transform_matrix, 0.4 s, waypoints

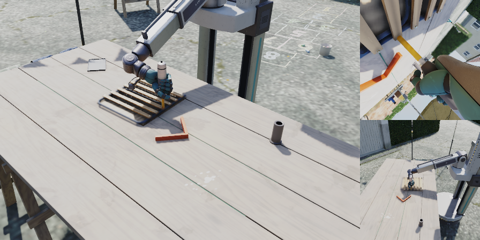R 682 311 121, 43 90 -13, -88 37 -30, 0, tips 36 65 102, 19 31 74, 6 29 74, -8 26 69, -21 27 69. Base. Camera 1573 1208 853, -61 -56 -56, -68 73 1
matrix: 0.223 -0.877 0.425 0.682 -0.240 0.373 0.896 0.311 -0.945 -0.302 -0.127 0.121; gripper: 0.000; thumb: 0.036 0.065 0.102; index: 0.019 0.031 0.074; middle: 0.006 0.029 0.074; ring: -0.008 0.026 0.069; little: -0.021 0.027 0.069
base: 0.000 0.000 0.000

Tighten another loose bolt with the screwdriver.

matrix: 0.227 -0.876 0.425 0.681 -0.236 0.374 0.897 0.312 -0.945 -0.304 -0.122 0.119; thumb: 0.034 0.069 0.100; index: 0.020 0.030 0.064; middle: 0.006 0.030 0.071; ring: -0.007 0.029 0.054; little: -0.018 0.028 0.047
